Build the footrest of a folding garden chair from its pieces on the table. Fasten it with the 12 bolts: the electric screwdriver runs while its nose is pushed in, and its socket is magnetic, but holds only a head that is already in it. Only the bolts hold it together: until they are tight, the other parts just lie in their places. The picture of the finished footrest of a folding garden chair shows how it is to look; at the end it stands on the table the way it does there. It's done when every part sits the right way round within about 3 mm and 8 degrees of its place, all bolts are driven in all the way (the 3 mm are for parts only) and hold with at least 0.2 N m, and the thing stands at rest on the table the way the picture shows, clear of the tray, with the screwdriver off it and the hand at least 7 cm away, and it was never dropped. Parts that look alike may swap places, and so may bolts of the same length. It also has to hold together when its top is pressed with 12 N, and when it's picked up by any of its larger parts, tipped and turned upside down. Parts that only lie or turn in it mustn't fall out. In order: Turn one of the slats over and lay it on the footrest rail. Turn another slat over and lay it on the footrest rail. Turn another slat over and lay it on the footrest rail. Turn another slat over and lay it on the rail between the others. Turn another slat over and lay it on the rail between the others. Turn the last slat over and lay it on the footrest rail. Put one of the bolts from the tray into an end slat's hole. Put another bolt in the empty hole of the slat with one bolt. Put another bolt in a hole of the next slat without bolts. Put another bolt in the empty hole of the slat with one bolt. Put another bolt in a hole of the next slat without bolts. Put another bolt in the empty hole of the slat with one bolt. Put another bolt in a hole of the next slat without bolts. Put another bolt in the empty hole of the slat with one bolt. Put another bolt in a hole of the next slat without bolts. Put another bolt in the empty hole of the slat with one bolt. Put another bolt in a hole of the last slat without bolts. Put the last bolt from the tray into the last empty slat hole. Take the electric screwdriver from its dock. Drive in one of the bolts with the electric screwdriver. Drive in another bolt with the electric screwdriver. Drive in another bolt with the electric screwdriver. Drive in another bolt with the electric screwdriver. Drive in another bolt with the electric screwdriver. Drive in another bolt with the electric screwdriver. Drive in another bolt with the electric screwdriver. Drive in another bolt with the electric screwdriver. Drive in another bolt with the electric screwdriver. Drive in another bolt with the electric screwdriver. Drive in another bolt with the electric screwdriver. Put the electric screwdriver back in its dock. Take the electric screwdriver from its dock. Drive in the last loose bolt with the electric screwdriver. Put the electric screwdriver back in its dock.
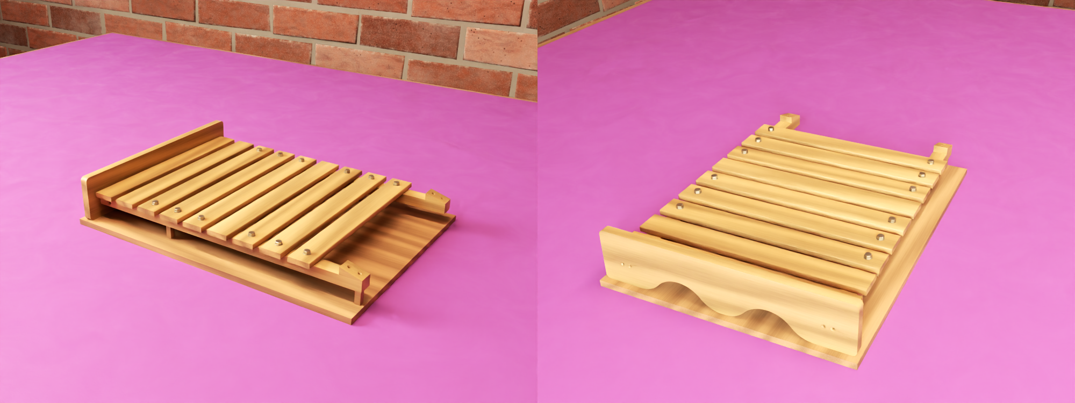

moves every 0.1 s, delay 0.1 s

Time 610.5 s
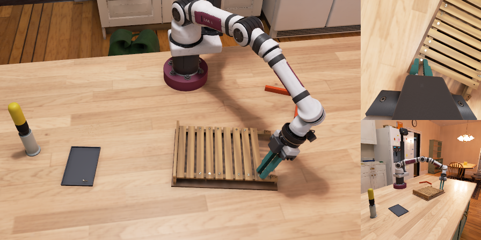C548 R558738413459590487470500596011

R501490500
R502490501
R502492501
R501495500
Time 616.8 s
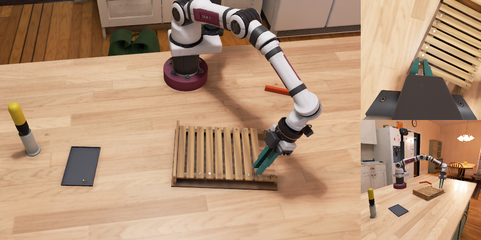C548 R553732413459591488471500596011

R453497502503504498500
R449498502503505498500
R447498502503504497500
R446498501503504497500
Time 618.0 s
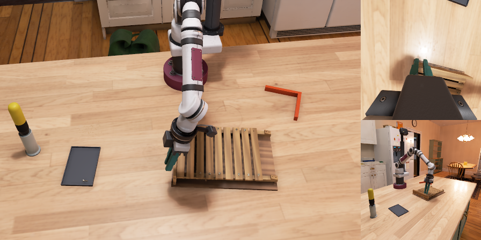C548 R487729415473596502488495599011

R447498497499504498500
R448498498499505498500
R448498499499505498500
R447498498498504499500
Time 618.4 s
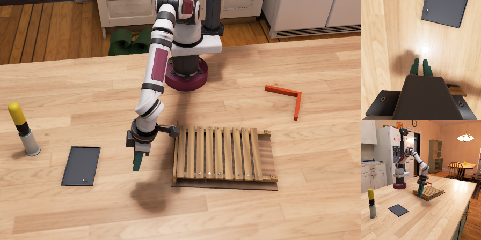C548 R464728414478598503495496600011

R448499498498504499500
R450503500498504499500
R454507500498503500500
R461512501
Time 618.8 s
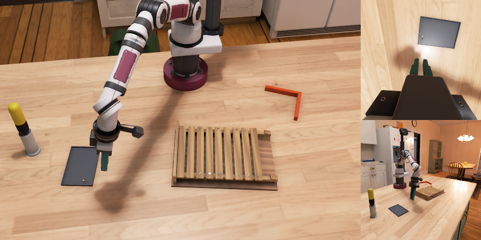C548 R442728414482598502501498600011

R470515501499501501500
R480517500
R489516499
R494511499
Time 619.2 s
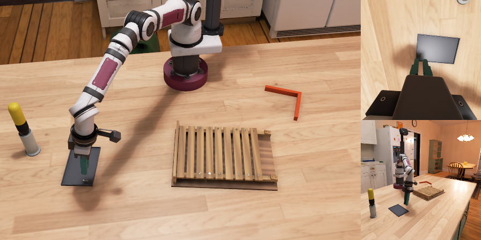C548 R428734415482598501503499600011

R497506499
hold
R499501500
hold
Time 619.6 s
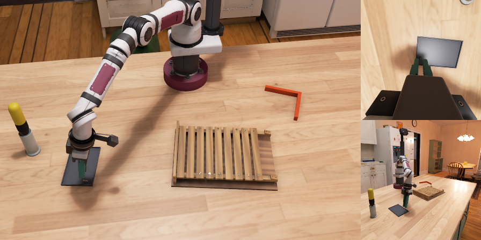C548 R427738415481598501503499600011

hold
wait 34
R500501500
R499505499
R497510499500499500500
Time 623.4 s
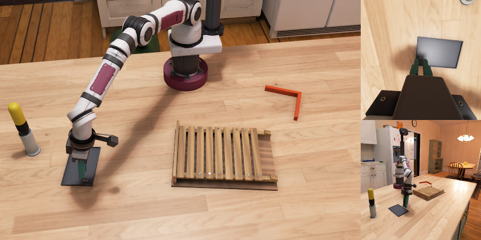C548 R426738415481598501503500600011

R496515500
R497516500500499500500
R498513499
R498510500
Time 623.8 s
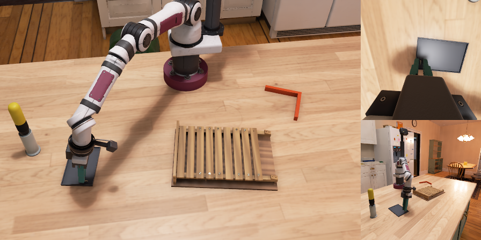C548 R425744415481598501502499600011

R499507500
R500504500500500500497
hold
hold
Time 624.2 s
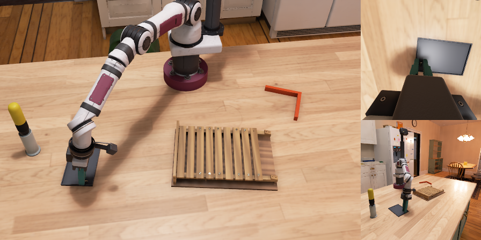C548 R425747415481598501502500600011

hold
R500501500500500500497
hold
R500504501
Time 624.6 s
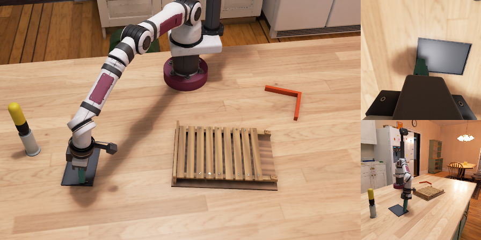C548 R425746414481598500502500600000

hold
R500500500
hold
hold
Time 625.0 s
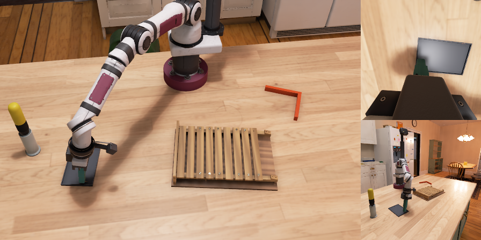C548 R425746414481598501502500600000

hold
hold
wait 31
R500497500
R500494500
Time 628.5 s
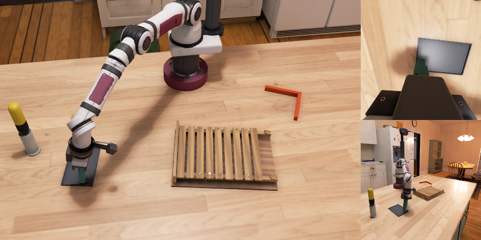C548 R425746414481598501502500600000

R500492501501497501500
R500492501503493502512
R501492501505490502500
R501493502506488502500
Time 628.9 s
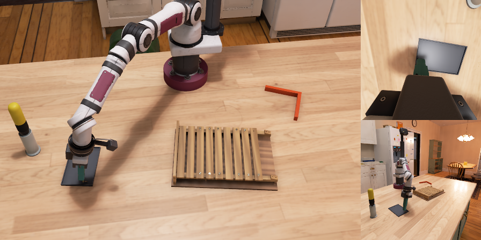C548 R425742414479598502495497600001

R500494502507486503500
R500494502507484504500
R501495503508484503500
R502496504508484503500
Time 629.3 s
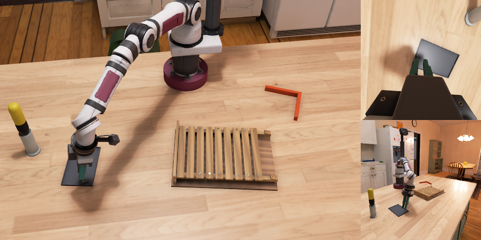C548 R425740415474596507473486595012

R502497504508484503500
R502497504509484503500
R503497504509484502500
R503498504508484502500
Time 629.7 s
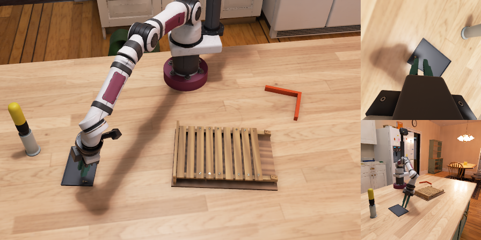C548 R426738417468594512451473583012

R503499504508484502500
R503499504509484502500
R503499504509484502500
R503499504509484502500
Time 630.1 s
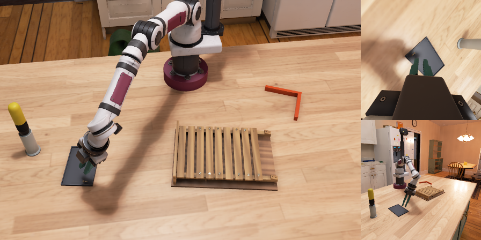C548 R427737419462591515434462565012

R503500504509484502500
R503500503509485502500
R503499504510485501500
R502499504510485501500
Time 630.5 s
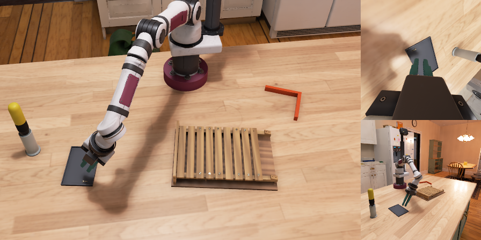C548 R428737420455588517422453541012

R502500503509484501500
R503500503509484501500
R503499504510485502500
R502499504510485502500
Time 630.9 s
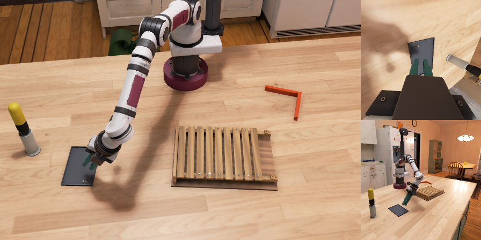C548 R429737422450585518416447514012

R503499504510485501500
R504499503510485501500
R503499503510485501500
R502500503510485501500
